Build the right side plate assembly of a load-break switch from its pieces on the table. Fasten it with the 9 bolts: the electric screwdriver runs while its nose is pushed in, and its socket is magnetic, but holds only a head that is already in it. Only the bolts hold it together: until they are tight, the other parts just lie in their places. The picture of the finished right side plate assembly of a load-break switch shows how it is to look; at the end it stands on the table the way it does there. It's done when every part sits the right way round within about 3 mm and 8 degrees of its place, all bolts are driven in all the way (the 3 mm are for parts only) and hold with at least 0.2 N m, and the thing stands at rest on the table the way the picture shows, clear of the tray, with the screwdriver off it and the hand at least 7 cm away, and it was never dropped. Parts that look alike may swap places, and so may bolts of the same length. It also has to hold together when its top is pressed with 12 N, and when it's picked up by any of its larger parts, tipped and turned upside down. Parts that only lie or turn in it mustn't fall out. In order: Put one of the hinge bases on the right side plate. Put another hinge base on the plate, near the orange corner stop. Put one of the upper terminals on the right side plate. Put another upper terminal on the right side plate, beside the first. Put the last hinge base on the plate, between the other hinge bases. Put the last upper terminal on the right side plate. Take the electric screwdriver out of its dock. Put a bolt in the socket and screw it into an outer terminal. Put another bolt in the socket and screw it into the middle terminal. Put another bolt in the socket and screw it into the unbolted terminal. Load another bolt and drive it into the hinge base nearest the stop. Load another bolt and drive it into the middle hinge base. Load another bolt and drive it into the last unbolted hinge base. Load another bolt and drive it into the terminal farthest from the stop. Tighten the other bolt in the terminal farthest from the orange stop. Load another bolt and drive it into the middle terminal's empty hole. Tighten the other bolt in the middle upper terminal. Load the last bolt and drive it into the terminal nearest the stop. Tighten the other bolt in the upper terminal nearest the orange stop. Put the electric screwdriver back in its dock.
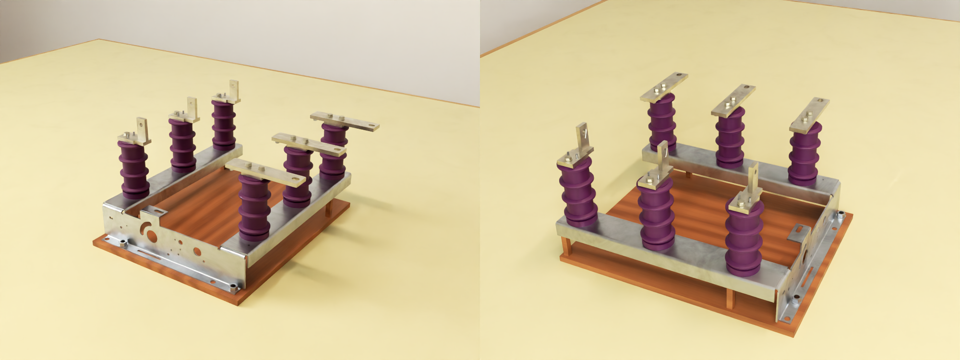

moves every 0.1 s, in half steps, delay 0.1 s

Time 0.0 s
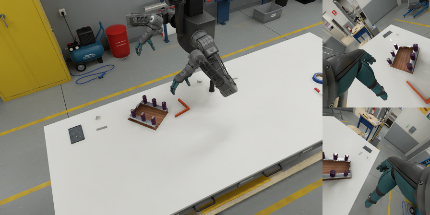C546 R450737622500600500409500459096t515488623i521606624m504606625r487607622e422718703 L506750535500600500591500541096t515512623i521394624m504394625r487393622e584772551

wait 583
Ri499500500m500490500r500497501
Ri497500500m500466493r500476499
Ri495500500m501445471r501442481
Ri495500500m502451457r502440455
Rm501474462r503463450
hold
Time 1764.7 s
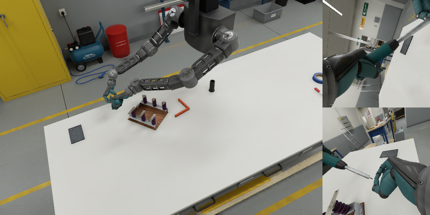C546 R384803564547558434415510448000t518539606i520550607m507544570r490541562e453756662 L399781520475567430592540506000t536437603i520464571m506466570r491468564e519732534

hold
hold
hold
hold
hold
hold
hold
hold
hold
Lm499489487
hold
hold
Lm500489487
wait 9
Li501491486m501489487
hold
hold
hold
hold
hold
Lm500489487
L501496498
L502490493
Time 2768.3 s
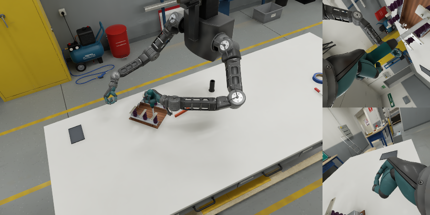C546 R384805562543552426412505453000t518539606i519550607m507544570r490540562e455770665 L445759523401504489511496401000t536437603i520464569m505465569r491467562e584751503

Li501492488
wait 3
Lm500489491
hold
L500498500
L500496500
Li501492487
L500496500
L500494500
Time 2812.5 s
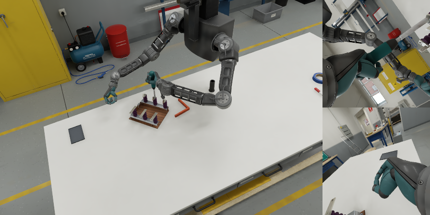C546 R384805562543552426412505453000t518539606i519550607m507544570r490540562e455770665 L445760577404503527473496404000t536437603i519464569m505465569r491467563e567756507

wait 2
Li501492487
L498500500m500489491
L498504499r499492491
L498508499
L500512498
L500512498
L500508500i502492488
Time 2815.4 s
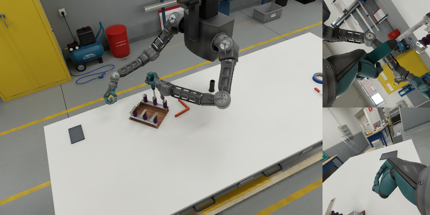C546 R384805562543552426412505453000t518539606i519550607m507544570r490540562e455770665 L444762577404505527473496404000t536437603i520464569m505465569r491467563e566756508

L500510500
hold
L501510498
L504510499
hold
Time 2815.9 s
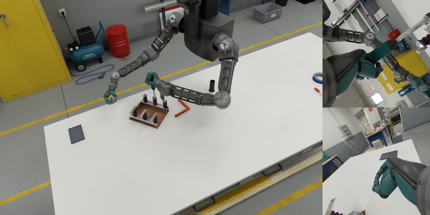C546 R384805562543552426412505453000t518539606i519550607m507544570r490540562e455770665 L444762577404505527473497404000t536437603i520464569m505465569r491467563e566756508

L502508501m500489491
L500510502r500492491
hold
hold
hold
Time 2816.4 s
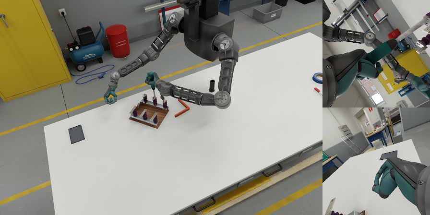C546 R384805562543552426412505453000t518539606i519550607m507544570r490540562e455770665 L444762577404505527473497404000t536437603i520464569m505465569r491467563e566756508

hold
hold
hold
Lm501489491
hold
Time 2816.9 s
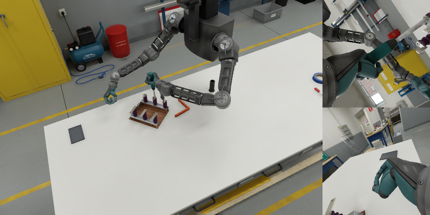C546 R384805562543552426412505453000t518539606i519550607m507544570r490540562e455770665 L444762577404505527473496404000t536437603i520464569m505465569r491467563e566756508

L502508501
hold
L500510502m500489491
hold
hold
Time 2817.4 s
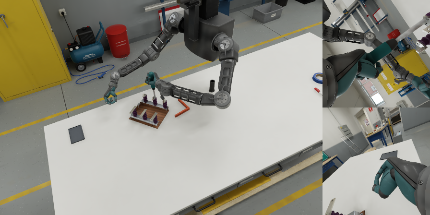C546 R384805562543552426412505453000t518539606i519550607m507544570r490540562e455770665 L444762577404505527473496404000t536437603i520464569m506465569r491467562e566756508

hold
hold
Lm499489491
hold
hold
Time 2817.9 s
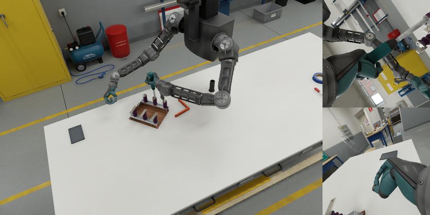C546 R384805562543552426412505453000t518539606i519550607m507544570r490540562e455770665 L444762577404505527473496404000t536437603i520464569m506465569r491467562e566756508

hold
hold
hold
hold
hold
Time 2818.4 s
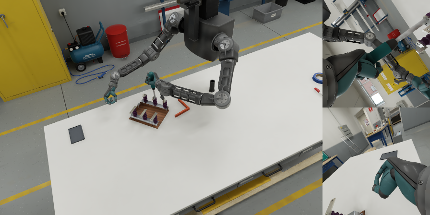C546 R384805562543552426412505453000t518539606i519550607m507544570r490540562e455770665 L444762577404505527473496404000t536437603i520464569m505465569r491467562e566756508

Lm500489491
hold
Lr499492491
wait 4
L502508500
L504504501
L504500501
L504498501
L504498499
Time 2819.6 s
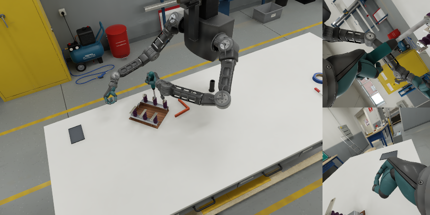C546 R384805562543552426412505453000t518539606i519550607m507544570r490540562e455770665 L445762577404505527473496404000t536437603i520464569m505465569r491468562e566755507

L504498499500498502500
L504498499500496502500
L501496498500496500500
L501496498500496500500m501489491
L500494500
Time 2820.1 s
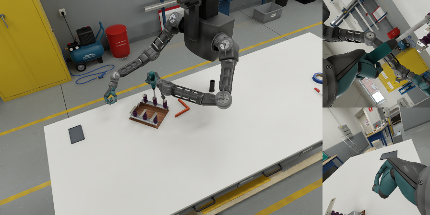C546 R384805562543552426412505453000t518539606i519550607m507544570r490540562e455770665 L445761576403503525475496403000t536437603i520464569m505465569r491468562e568756507

L500494500
L498492500
hold
L500496498m499489491
Lr500491491
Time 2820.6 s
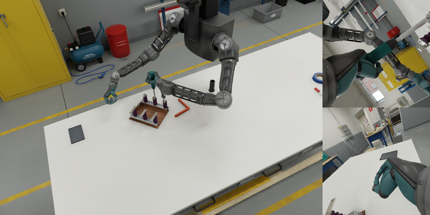C546 R384805562543552426412505453000t518539606i519550607m507544570r490540562e455770665 L445760576403503524476496403000t536437603i520464569m506465569r491468562e568755507

L500498500
hold
hold
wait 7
L500496500
hold
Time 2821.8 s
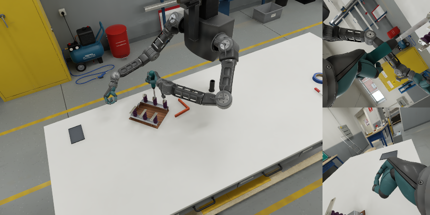C546 R384805562543552426412505453000t518539606i519550607m507544570r490540562e455770665 L445760576403503524476496403000t536437603i520464569m505465569r491467562e568755507

L500496498
L500496498m500489490r499491492
hold
L500498500
hold
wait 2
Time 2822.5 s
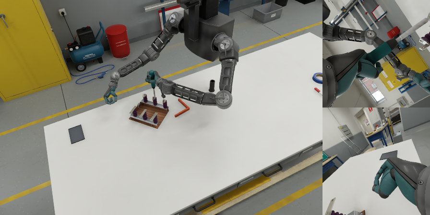C546 R384805562543552426412505453000t518539606i519550607m507544570r490540562e455770665 L445759576403503524476496403000t536437603i520464569m506465569r491468562e568754506

hold
Lm500489491
hold
hold
Lr499492491
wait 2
L500496500
L500492500
L500486500
L500478500
L500470498i500492488
L500470498
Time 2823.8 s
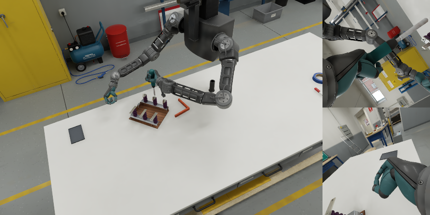C546 R384805562543552426412505453000t518539606i519550607m507544570r490540562e455770665 L445756576403503524476496403000t536437603i520464569m506465569r491468562e567753505

L498472500
L498480500
L500486500i501492488
hold
L500498500
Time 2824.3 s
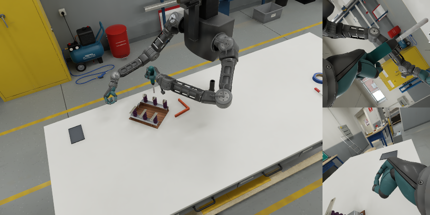C546 R384805562543552426412505453000t518539606i519550607m507544570r490540562e455770665 L445750576403503524476496403000t536437603i519464569m506465569r491467562e566749503

hold
hold
hold
hold
hold
Lr500491491
hold
hold
hold
Li502492488
hold
hold
hold
Li501492488
hold
hold
Lm499489491
hold
hold
hold
hold
hold
Lr499492491
hold
hold
hold
Li501492488
Lm500489490
hold
hold
hold
hold
Lm500489491
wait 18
Li501492487
hold
hold
hold
hold
hold
hold
hold
hold
hold
hold
Lr500491492
hold
hold
hold
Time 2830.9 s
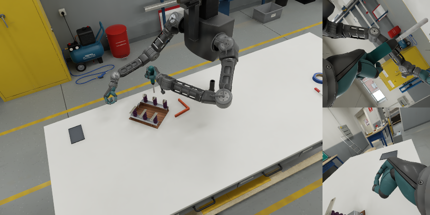C546 R384805562543552426412505453000t518539606i519550607m507544570r490540562e455770665 L445750576403503524476496403000t536437603i520464569m505465569r491467562e566749503

hold
hold
hold
Lr499492491
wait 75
R500498500 L500496500
R500488500e500488500 L500486500
R500472500e500470500 L500470498e500468498
R498458499e500456498 L500458498e500456500
R498456499e500454498 L500458498e500454500
R500464500e500462500 L500464500
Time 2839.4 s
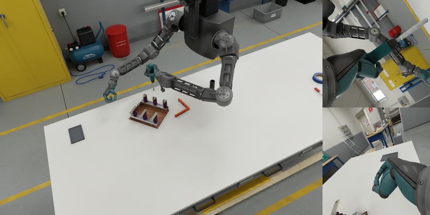C546 R384800562543552426412505453000t518539606i519550607m507544570r490540562e455764665 L445744576403503524476496403000t536437603i520464569m505465569r491467562e566743503

R502480500 L500478500
hold
L500498500
hold
R498498500
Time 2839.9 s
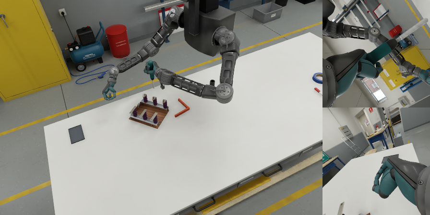C546 R384795562543552426412505453000t518539606i519550607m507544570r490540562e455759665 L445739576403503524476496403000t536437603i520464569m505465569r491467562e566739503

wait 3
R500500500
hold
hold
B500499503
B499497509
B499495518
B499492528
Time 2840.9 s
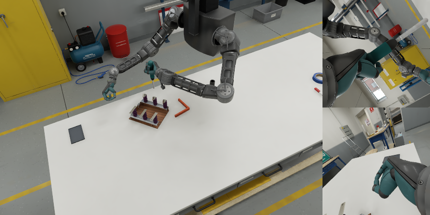C546 R385795560544552427413505451000t518539606i519550607m507544570r490540562e455759664 L446739575403503522478496403000t536437603i520464569m505465569r491467562e568739504

B497490538
B496487546
B496485553
B494483560
B493481566
